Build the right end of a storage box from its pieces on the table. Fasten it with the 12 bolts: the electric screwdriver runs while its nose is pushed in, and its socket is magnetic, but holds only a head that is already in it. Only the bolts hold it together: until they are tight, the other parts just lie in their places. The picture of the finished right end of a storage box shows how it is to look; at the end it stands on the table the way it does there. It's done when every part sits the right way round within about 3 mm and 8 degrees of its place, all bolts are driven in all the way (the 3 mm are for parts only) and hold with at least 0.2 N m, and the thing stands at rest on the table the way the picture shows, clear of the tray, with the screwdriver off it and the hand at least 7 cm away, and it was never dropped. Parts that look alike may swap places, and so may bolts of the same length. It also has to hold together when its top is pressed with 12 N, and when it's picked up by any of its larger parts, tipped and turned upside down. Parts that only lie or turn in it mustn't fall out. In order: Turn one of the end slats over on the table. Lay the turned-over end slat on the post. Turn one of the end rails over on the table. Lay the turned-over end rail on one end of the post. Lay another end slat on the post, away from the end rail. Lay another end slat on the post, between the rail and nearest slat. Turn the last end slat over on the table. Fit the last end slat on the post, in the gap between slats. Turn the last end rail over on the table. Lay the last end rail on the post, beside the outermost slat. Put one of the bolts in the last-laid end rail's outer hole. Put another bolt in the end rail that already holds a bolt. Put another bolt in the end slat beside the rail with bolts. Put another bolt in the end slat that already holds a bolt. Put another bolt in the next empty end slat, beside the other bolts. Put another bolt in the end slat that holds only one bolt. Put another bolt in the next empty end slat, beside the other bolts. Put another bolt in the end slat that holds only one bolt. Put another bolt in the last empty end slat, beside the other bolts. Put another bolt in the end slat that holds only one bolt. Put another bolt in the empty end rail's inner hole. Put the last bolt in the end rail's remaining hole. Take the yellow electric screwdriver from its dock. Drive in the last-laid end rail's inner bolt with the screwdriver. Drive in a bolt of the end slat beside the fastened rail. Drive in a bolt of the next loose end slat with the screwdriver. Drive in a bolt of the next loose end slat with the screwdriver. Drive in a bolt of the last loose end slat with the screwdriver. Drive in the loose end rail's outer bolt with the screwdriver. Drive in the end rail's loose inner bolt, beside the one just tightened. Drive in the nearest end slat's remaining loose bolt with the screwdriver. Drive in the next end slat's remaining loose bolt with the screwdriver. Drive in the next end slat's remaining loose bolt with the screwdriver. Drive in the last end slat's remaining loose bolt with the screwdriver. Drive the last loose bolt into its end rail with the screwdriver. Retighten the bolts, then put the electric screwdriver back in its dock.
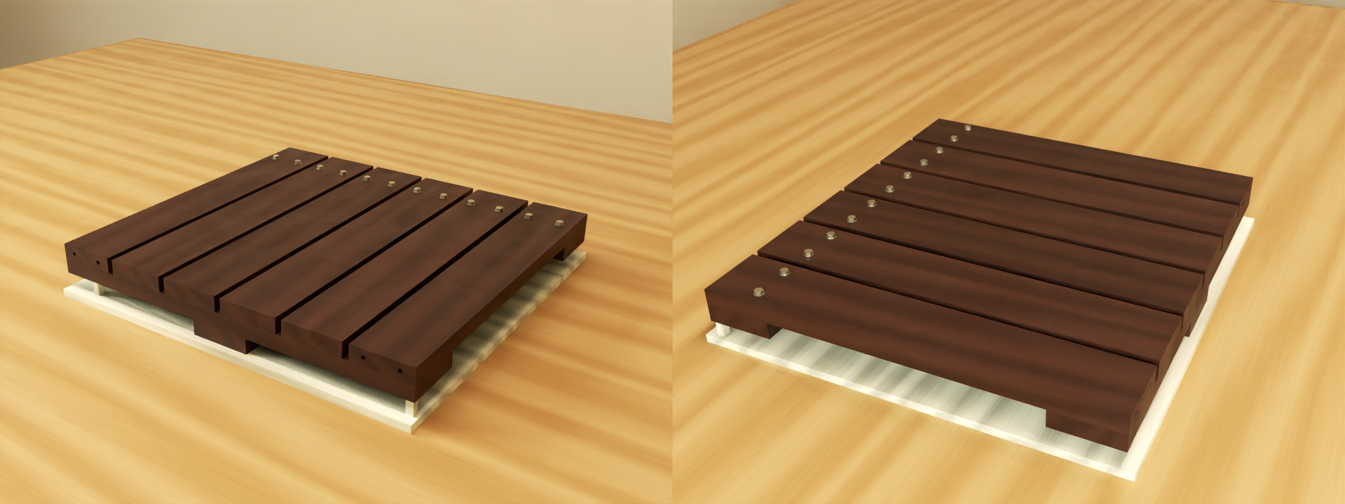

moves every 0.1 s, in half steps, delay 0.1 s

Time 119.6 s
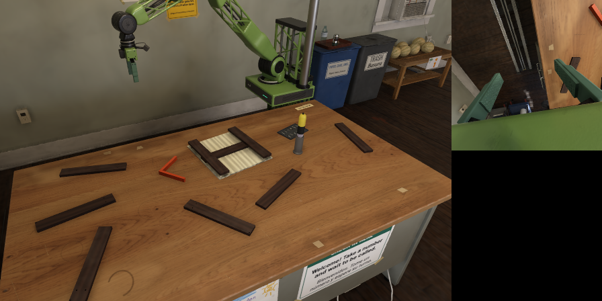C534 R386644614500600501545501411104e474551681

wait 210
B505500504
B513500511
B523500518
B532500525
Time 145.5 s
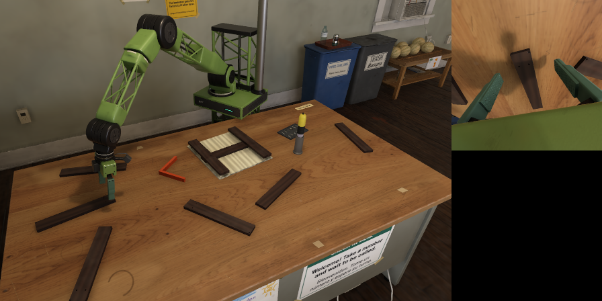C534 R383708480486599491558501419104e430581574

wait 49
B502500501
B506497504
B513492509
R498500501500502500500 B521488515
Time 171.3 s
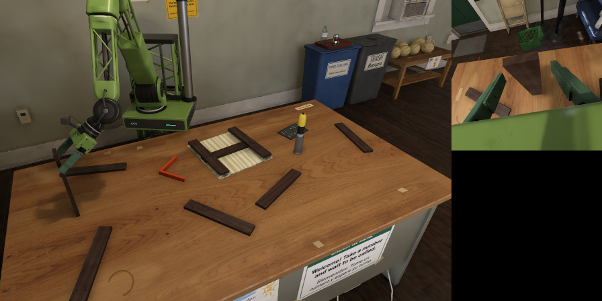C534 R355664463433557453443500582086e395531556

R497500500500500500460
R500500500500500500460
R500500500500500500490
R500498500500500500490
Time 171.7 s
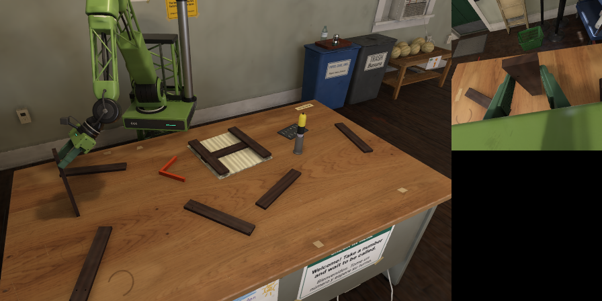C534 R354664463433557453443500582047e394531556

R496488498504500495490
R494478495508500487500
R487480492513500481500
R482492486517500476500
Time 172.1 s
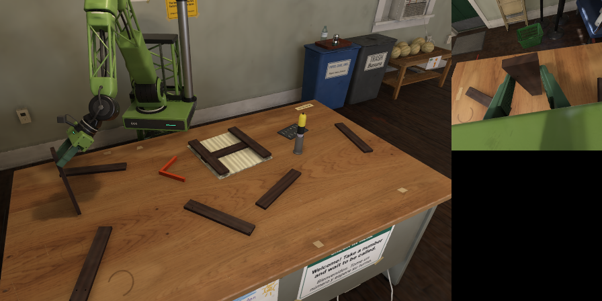C534 R353662463436562455443500582047e393529559

R480502485518500473500
R481508487518500473500
R482514488517500476500
R482520486515500477500
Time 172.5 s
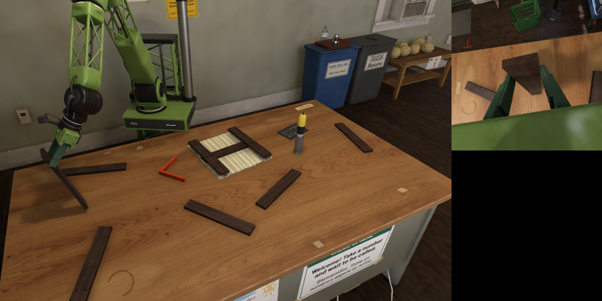C534 R349662460449578465443500582047e386528561

R484522487515500477500
R484526487517500476500
R482530488516500474500
R482534488518500473500
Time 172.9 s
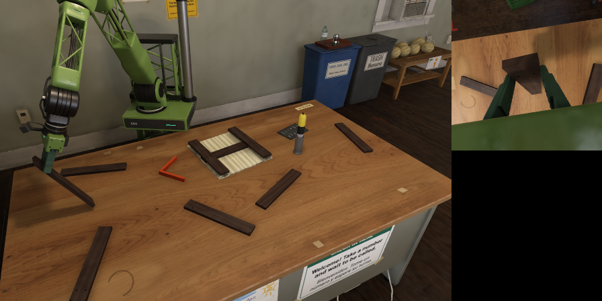C534 R346667457464590475443500582047e379531556

R485540489519498472500
R485552489521498468500
R484562487523500464500
R484574487527500459500
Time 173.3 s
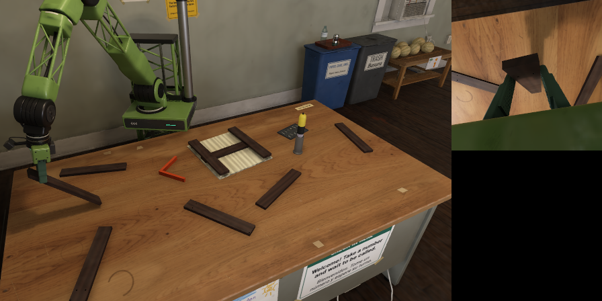C534 R342676454485598489443500582047e369539547

R485586489530500456500
R487594492530500456500
R490594497527500459500
R492592499525500463500
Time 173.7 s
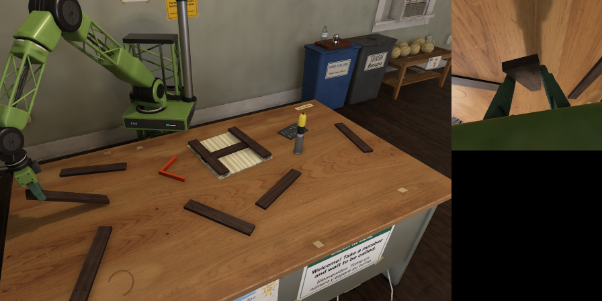C534 R339694452516598511443500582047e354558530

R494586499525500465500
R497580500521500471500
R500568500515500477500
R501552502511500485500
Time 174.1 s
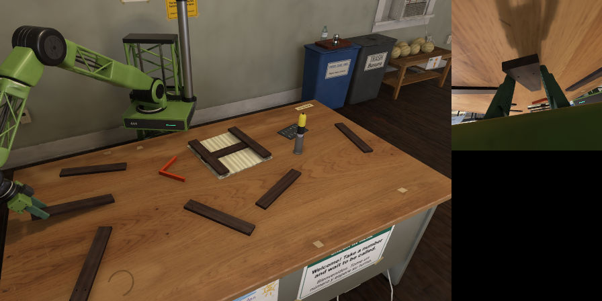C534 R337713451541587527443501582047e341581515

R501536502507500493500
R501516502
R500504500
hold
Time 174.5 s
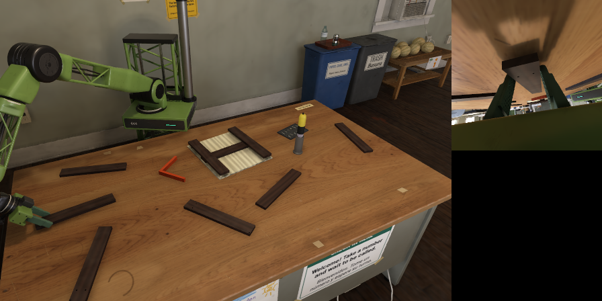C534 R338721452548582532443501582047e337591510

hold
hold
R500504500
R500508500
R500508500
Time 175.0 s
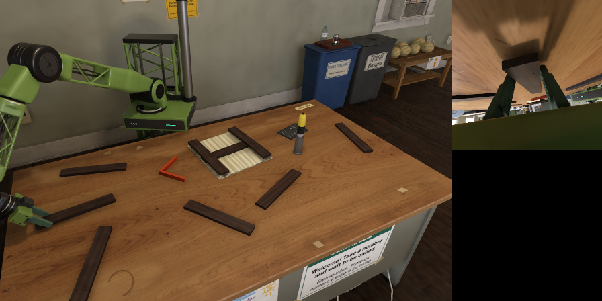C534 R338721452548582532443500582047e337591510

R500506500498500501500
R500506500
R500506500
R500506500
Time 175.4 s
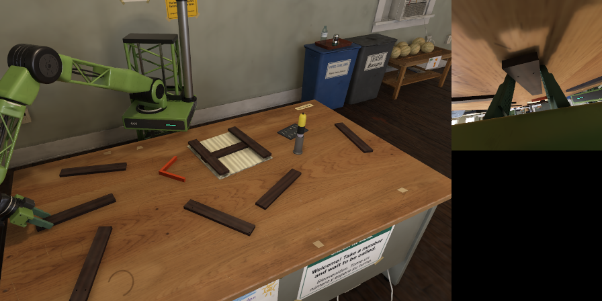C534 R338723452548582532443501582047e337592510

R500506500
R500500500
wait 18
R500500500500500500515
R499500498500500500511
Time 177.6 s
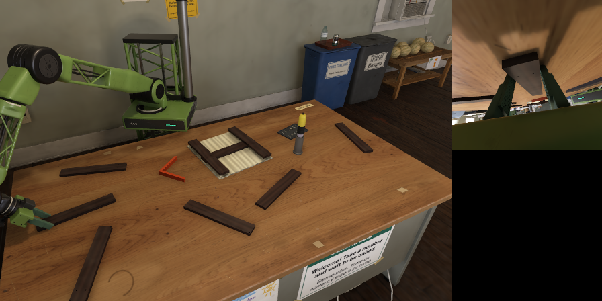C534 R338723452548582532443501582047e337592509

hold
hold
R500500503500500500504
R500482503
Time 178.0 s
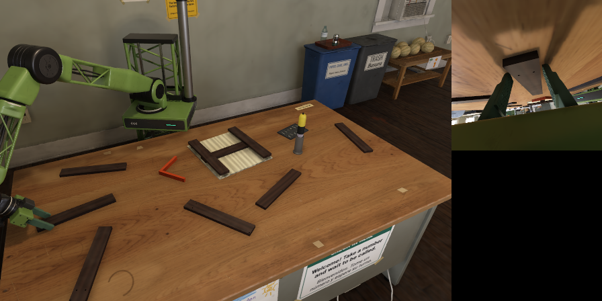C534 R338723451548582532443501582058e337592509

R503462505496500505507
R516460513487500519500
R532474521477500533503
R538490527471500542500
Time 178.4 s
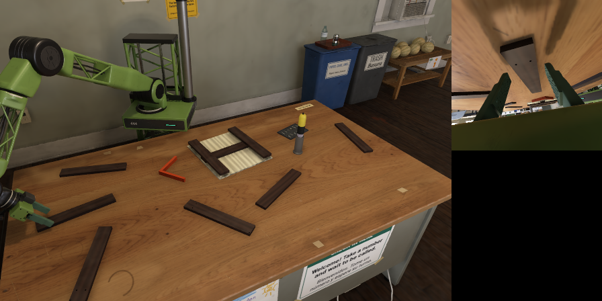C534 R339717453543586528443501582067e341583514

R538504527471500545500
R537512528472500544500
R536518526473500538500
R526524516481500525500
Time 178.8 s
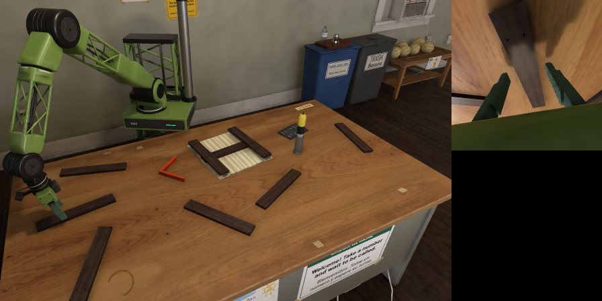C534 R347717459513599508443500582070e358564523

R512530506492500513505
R501524502
hold
R500500500498500501497
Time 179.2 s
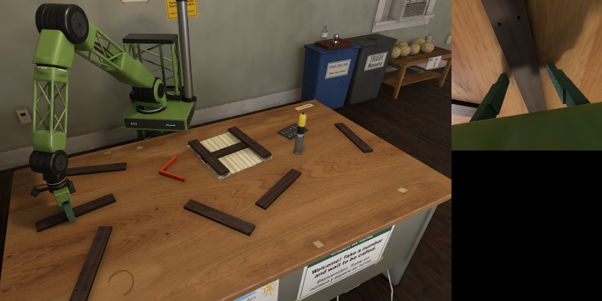C534 R351723461500600500443501582075e364562523

hold
hold
hold
hold
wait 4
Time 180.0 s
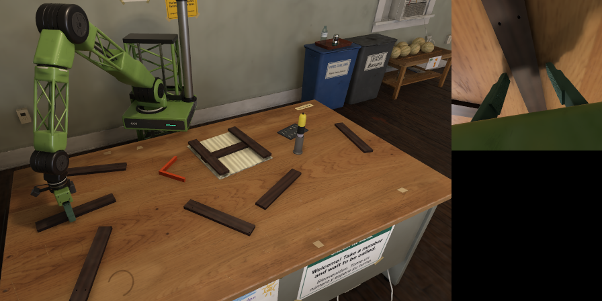C534 R351723461500600499443501582072e364562523

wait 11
R500502500500500500486
R502504499
R502506499
hold
R500502500
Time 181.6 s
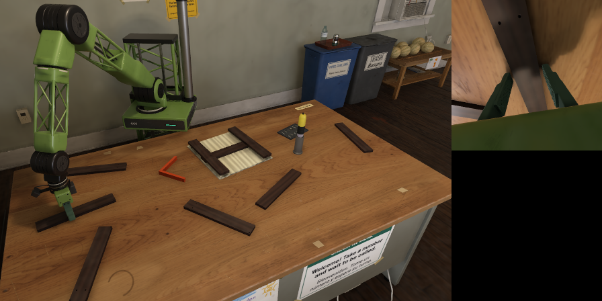C534 R351723461500600499443501582058e364563523

R500502500500500500460
R500502500500500500460
R500500500500500500490
R500500500500500500490
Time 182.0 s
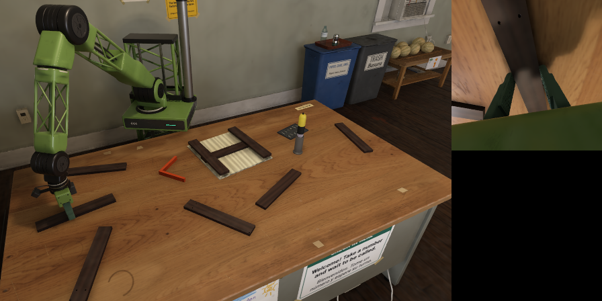C534 R351724461500600499443501582047e364563522

R500494500500500500490
R499480498
R498460501
R498440501
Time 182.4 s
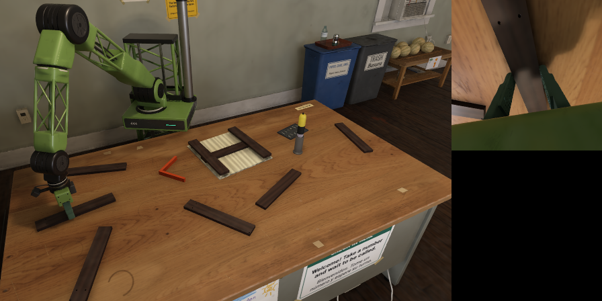C534 R351722461500600499443501582047e364562523

R500428503
R501430502
R500440500
R500456500
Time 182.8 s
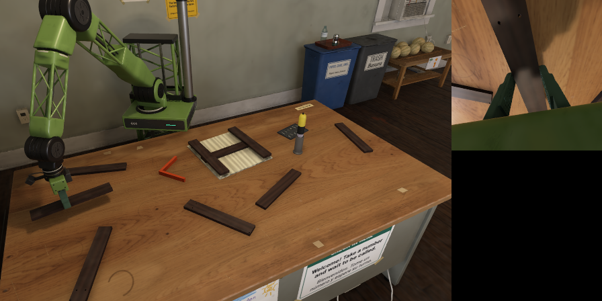C534 R351708461500600499443501582047e366553531

R500472500
R502486499
hold
hold
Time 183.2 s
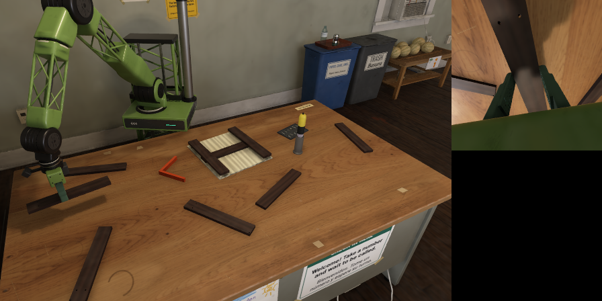C534 R351701461500600499443501582047e367550535

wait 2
B501499502
B503497508
B505492516
R500500500 B507487525
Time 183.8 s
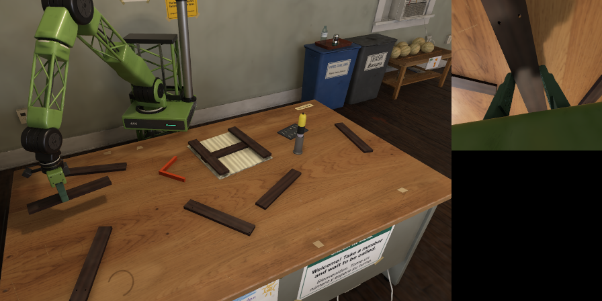C534 R352701460500600499442501582047e367550534

B509483534
B511479542
B513475549
B514470555
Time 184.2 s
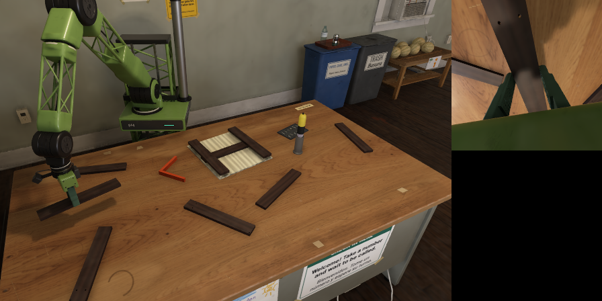C534 R366701454500600499435501576047e373550529

B515466561
B515461567
B513457572
B512454575
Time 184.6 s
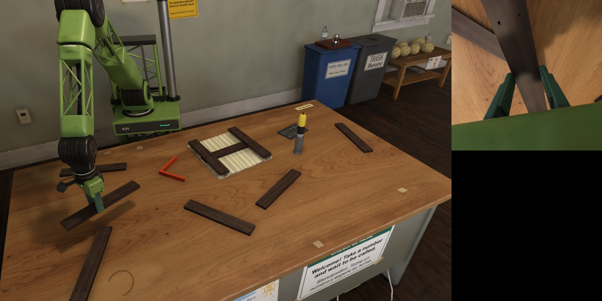C534 R390701446500600499422500562047e383550522

B510451578
B507448580
B504447581
B500447581
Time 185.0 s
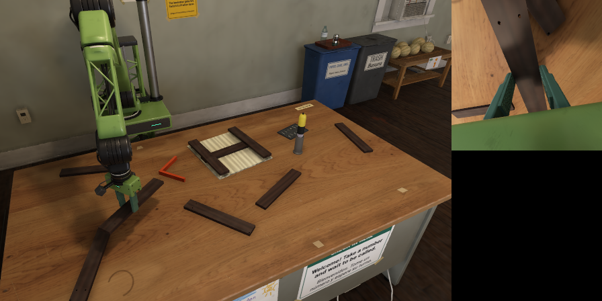C534 R419701447500600499409500542047e395550519

B497448580
B495450578
B492453576
B489456572
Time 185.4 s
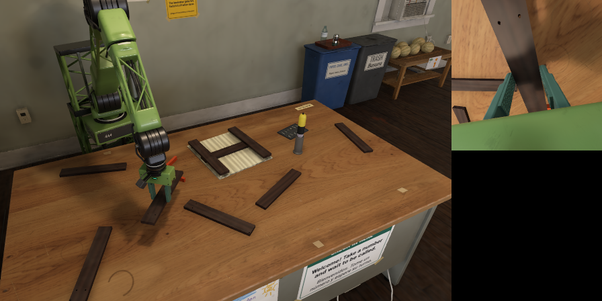C534 R444701460500600499402500519047e404550523

B488460567
R500500500502500499500 B487464562
B487469556
R500498500 B488474549
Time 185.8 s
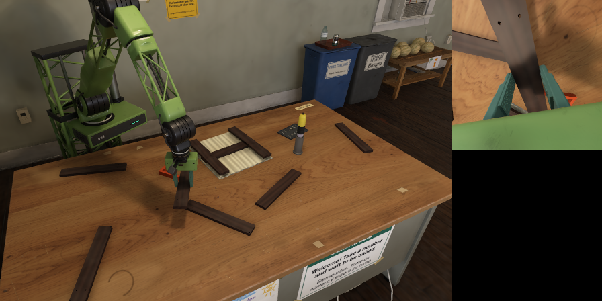C534 R462701479501600500400501498047e408550533

B489479542
B490483534
B492488526
B495492517
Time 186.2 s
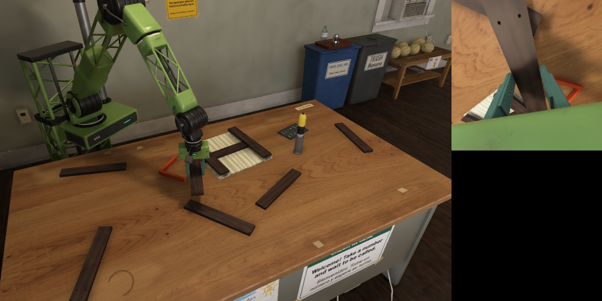C534 R470701495501600500401501485047e410550541

B497496509
hold
hold
hold
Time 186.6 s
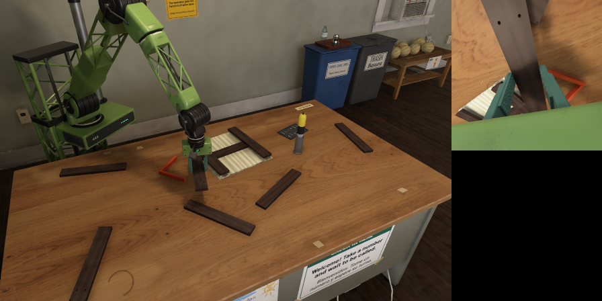C534 R471701500501600500402501481047e410550544

hold
hold
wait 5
R501500502
R507498517500510500500
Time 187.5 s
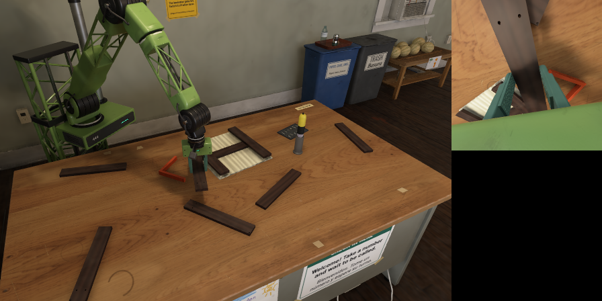C534 R471701500501600500402501481047e410550544

R517498537500522500500
R527498559500532500500
R533500575500542500500
R536500585500546500500
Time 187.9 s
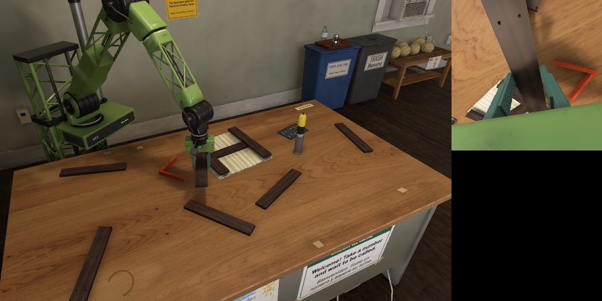C534 R475701507501600500400501496047e412549548

R538498588500548500500
R541500589502548499500
R542500590502548499500
R540500587500550500500
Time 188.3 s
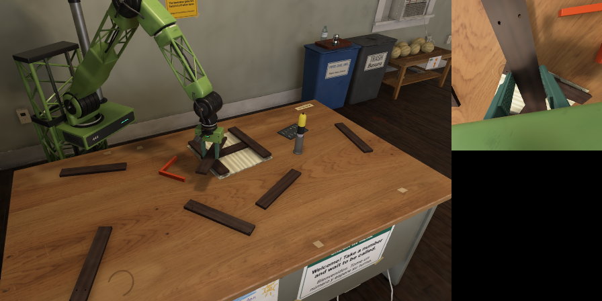C534 R483701526501600499405501532047e418548560

R540500584500550500500
R541502586502548499500
R540504587502548499500
R535516578500544500500
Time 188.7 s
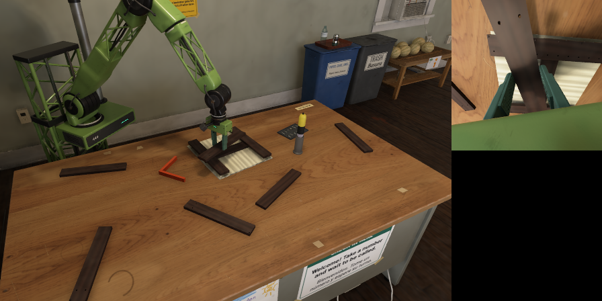C534 R492701545501600499424502565047e423548572

R531532564500536500500
R519540541500522500500
R506536515
R500524503502502499500
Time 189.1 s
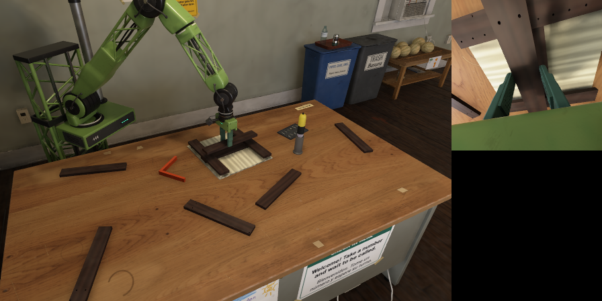C534 R498707559500600498444502583047e430552580

hold
hold
hold
hold
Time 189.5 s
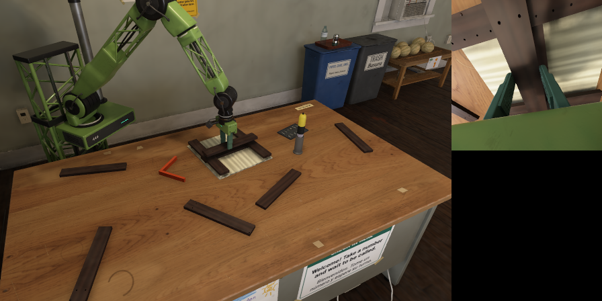C534 R498710560501600499445502583047e432554579

hold
hold
R500500500
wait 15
R502506499
R506518498
R508526497501500502500
R504524499
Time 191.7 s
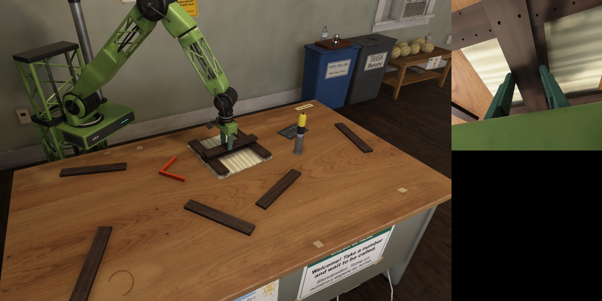C534 R499712559501600499445502583047e433555579

R500514500
R500504500
hold
hold
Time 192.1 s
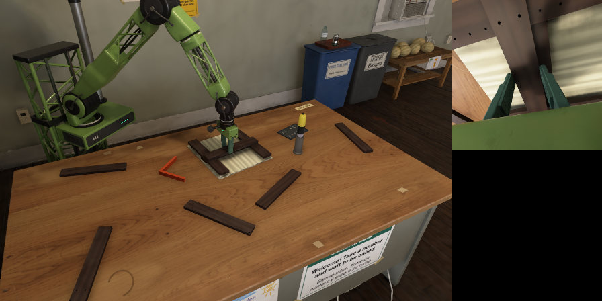C534 R499715559500600499445501583047e435558578

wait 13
R498500501500502500500
hold
hold
hold
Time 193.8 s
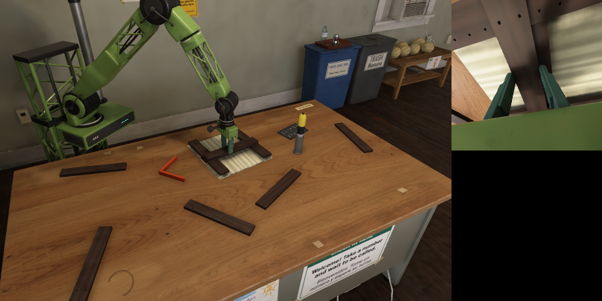C534 R499716559500600499446501584047e435558578

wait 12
R500500500
R500502500
hold
R500500500500500500515
R500500500500500500505
hold
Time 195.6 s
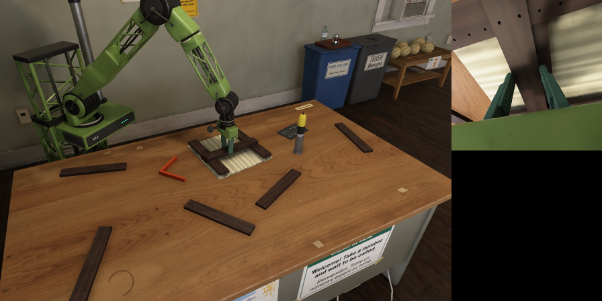C534 R499716559500600499446501584049e436558578

hold
hold
hold
hold
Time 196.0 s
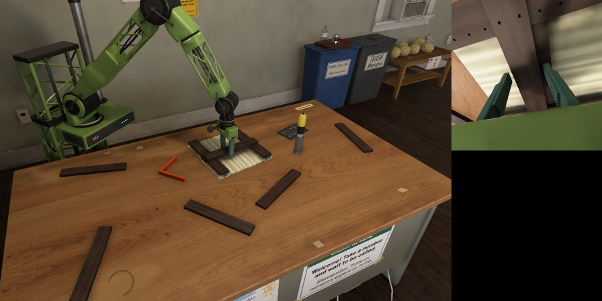C534 R499716559500600499445501584059e436558578

hold
R500500500500500500505
R500488500
R500472500
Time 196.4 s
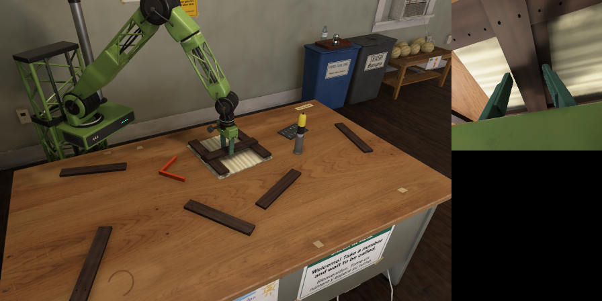C534 R499716559500600499445501584057e436558578

R501464502500500500503
R501470502
R500482500
hold
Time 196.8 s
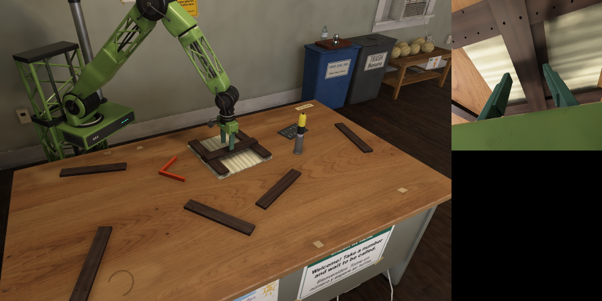C534 R500709559500600499445501584060e432554579

hold
hold
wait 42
R506500498500504500500
R517500493500516500500
